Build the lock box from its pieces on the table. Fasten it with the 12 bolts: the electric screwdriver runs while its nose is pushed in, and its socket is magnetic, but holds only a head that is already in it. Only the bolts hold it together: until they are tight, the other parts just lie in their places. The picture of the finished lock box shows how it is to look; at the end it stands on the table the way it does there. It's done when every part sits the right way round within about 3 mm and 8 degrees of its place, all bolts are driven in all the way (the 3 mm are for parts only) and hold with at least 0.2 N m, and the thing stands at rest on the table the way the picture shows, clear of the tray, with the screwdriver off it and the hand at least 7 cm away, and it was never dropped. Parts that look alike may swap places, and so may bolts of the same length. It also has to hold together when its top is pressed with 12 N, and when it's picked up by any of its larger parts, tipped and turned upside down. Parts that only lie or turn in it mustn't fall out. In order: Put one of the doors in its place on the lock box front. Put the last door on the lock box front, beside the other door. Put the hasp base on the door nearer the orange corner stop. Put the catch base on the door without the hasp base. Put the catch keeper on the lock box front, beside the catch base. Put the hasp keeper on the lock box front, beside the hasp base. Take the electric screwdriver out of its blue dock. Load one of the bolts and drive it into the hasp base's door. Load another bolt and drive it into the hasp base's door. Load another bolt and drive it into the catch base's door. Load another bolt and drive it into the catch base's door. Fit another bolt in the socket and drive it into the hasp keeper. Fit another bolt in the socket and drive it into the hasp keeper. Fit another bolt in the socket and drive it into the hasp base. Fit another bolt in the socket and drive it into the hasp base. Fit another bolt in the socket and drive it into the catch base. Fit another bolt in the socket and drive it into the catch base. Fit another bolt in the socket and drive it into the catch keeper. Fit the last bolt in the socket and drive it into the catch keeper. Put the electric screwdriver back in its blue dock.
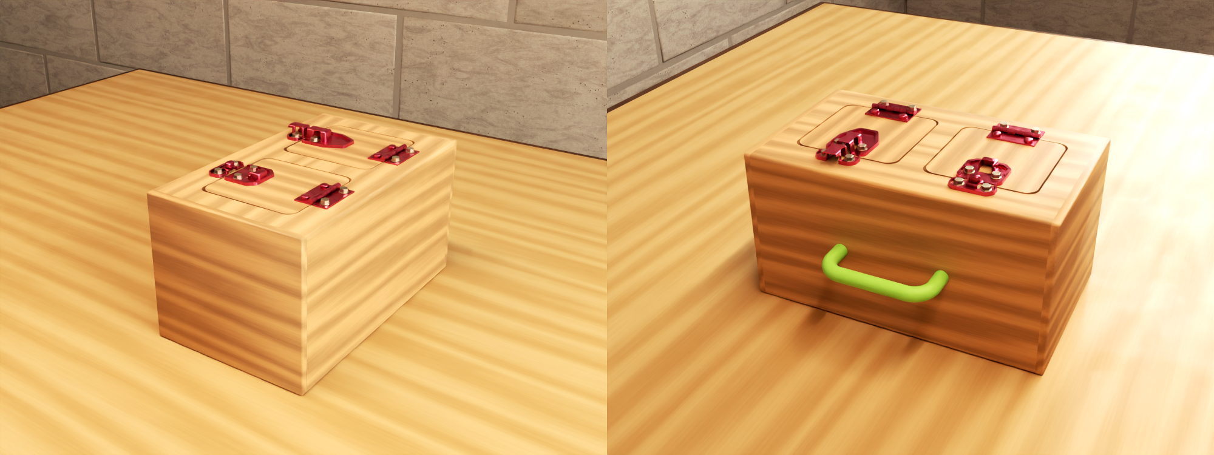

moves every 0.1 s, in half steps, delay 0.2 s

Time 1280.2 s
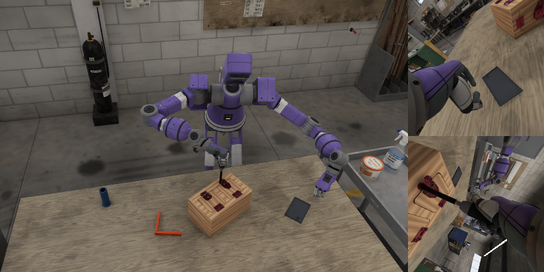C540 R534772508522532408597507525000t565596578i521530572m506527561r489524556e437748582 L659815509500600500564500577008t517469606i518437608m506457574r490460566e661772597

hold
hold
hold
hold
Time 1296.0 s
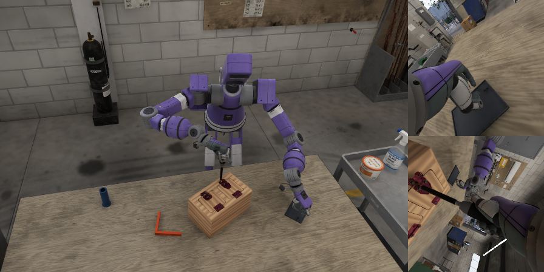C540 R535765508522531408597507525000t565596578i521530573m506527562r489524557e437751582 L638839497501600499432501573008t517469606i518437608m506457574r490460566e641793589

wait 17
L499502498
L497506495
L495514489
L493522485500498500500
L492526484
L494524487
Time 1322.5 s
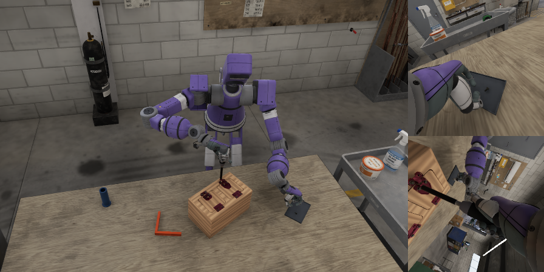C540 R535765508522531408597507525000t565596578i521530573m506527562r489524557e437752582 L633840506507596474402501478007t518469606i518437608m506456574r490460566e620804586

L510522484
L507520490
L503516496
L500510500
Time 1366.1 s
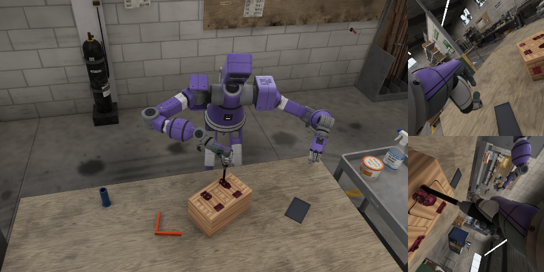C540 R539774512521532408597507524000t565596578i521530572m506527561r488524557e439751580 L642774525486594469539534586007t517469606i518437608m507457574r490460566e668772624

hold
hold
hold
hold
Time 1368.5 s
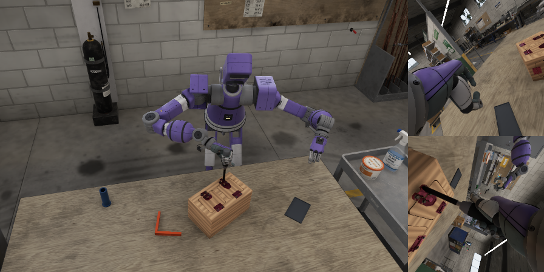C540 R539774512521532408597507524000t565596578i521530572m506527561r488524556e440759581 L642774525486594469539534586007t517469606i518437608m507457574r490460566e668772624

hold
hold
hold
hold
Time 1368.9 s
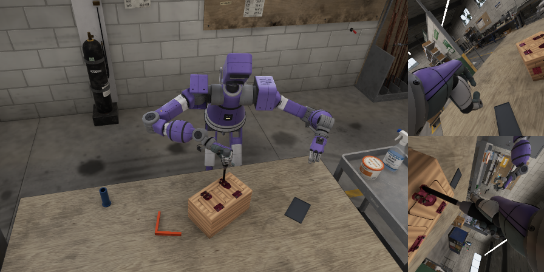C540 R539774512521532408597507524000t565596578i521530572m506527561r488524556e440759581 L642774525486594469539534586007t517469606i518437608m507457574r490460566e668772624

hold
hold
hold
hold
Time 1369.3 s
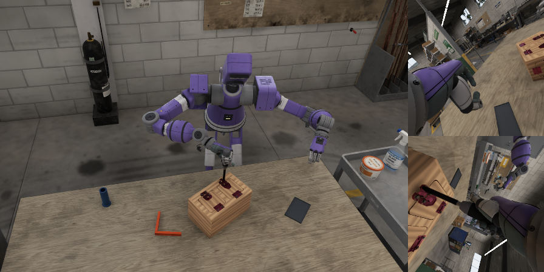C540 R539774512521532408597507524000t565596578i521530572m506527561r488524556e440759581 L642774525486594469539534586007t517469606i518437608m507457574r490460566e668772624

hold
hold
hold
hold
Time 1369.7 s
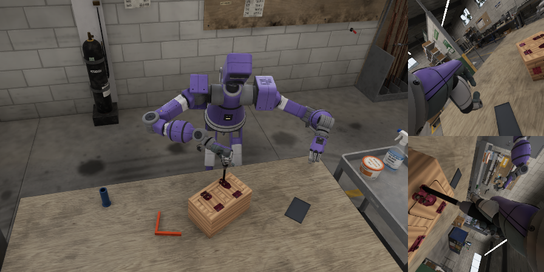C540 R539774512521532408597507524000t565596578i521530572m506527561r488524556e440759581 L642774525486594469539534586007t517469606i518437608m507457574r490460566e668772624

hold
hold
hold
hold
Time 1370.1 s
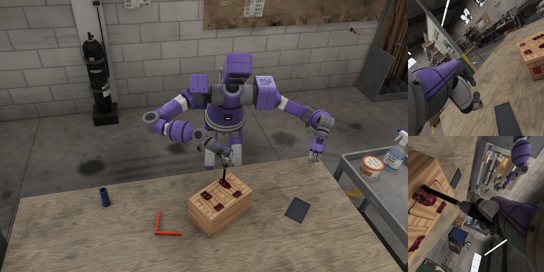C540 R539774512521532408597507524000t565596578i521530572m506527561r488524556e440759581 L642774525486594469539534586007t517469606i518437608m507457574r490460566e668772624

hold
hold
hold
hold
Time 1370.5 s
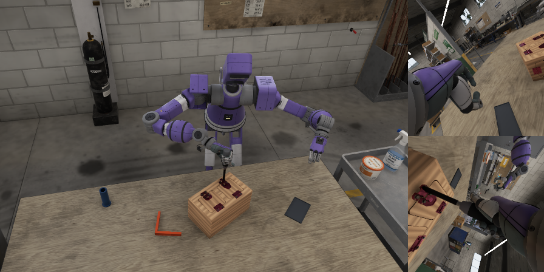C540 R539774512521532408597507524000t565596578i521530572m506527561r488524556e440759581 L642774525486594469539534586007t517469606i518437608m507457574r490460566e668772624

hold
hold
hold
hold
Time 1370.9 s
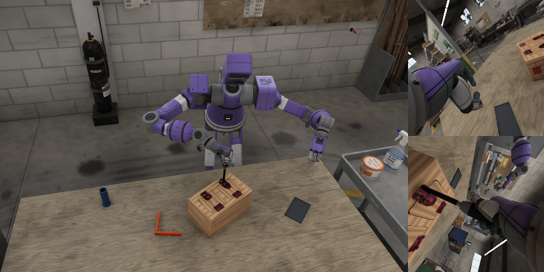C540 R539774512521532408597507524000t565596578i521530572m506527561r488524556e440759581 L642774525486594469539534586007t517469606i518437608m507457574r490460566e668772624

hold
hold
hold
hold
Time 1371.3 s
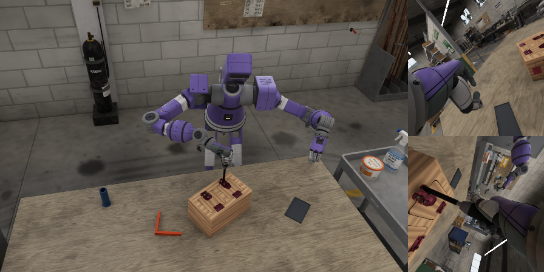C540 R539774512521532408597507524000t565596578i521530572m506527561r488524556e440759581 L642774525486594469539534586007t517469606i518437608m507457574r490460566e668772624

hold
hold
hold
R501502497m500503498r501502495
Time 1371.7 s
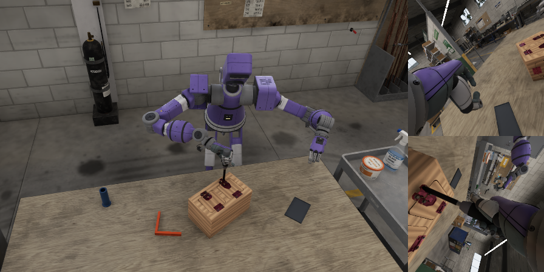C540 R539774512521532408597507524000t565596578i521530572m506527561r488524556e440759581 L642774525486594469539534586007t517469606i518437608m507457574r490460566e668772624

R501498497i500499495
R500492500500500500500i500499496r500502496
R501484502r500502496
R501472502
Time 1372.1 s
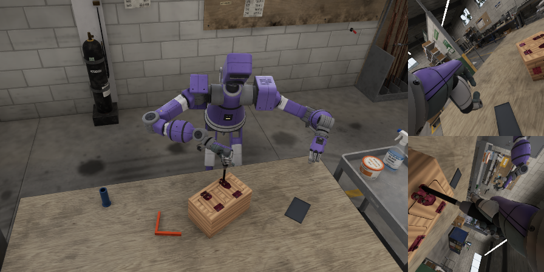C540 R539773512521533408597507524000t565596578i521530572m506527561r489524557e440758581 L642774525486594469539534586007t517469606i518437608m507457574r490460566e668772624

R501462502i500500496
R500466500m499502498
R500474500
R500486500
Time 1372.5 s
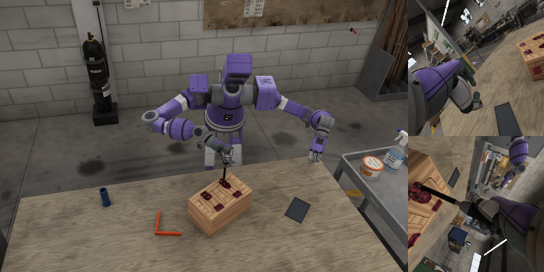C540 R539767512521532408597507524000t565596578i521530573m506527562r489524557e440755580 L642774525486594469539534586007t517469606i518437608m507457574r490460566e668772624

hold
hold
Rr500502496
hold
hold
Ri500500497
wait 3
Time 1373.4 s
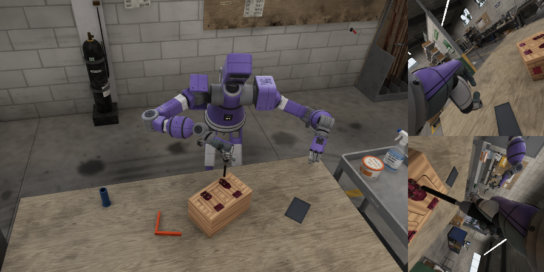C540 R539765512521532408597507524000t565596578i521530573m506527562r489524557e440754580 L642774525486594469539534586007t517469606i518437608m507457574r490460566e668772624

hold
R501498502503498501500
hold
hold
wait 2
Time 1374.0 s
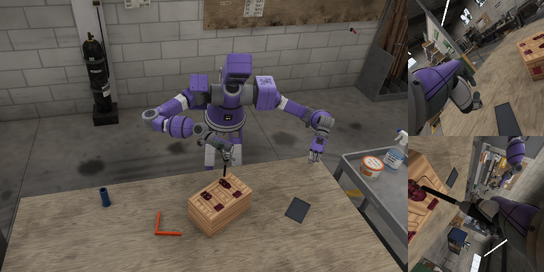C540 R539765512521533408597507525000t565596578i521530573m506527562r489524557e440754580 L642774525486594469539534586007t517469606i518437608m507457574r490460566e668772624

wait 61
Re503510501
Re507532501
R500500500e512550501
Re515558500
Re520560500
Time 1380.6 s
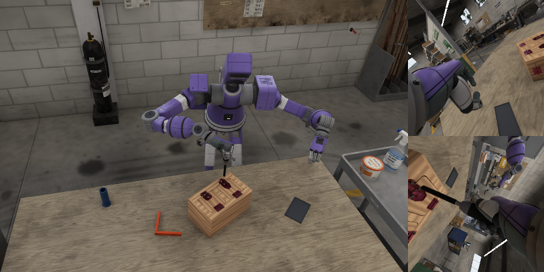C540 R539765512521533408597507525000t565596578i521530573m506527562r489524557e441760580 L642774525486594469539534586007t517469606i518437608m507457574r490460566e668772624

Re525562502
Re529564502
R500500500500502500500e536564501
Re543568502
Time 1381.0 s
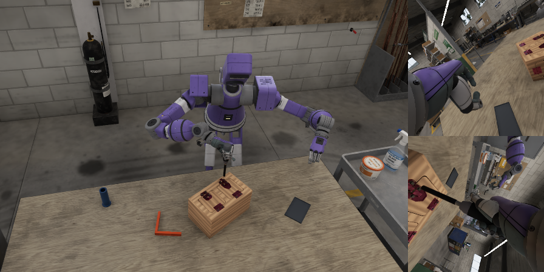C540 R539765512522533408597507525000t565596578i521530573m506527562r489524557e446773580 L642773525486594469539534586007t517469606i518437608m507457574r490460566e668772624

Re552568502
Re550560503
hold
hold
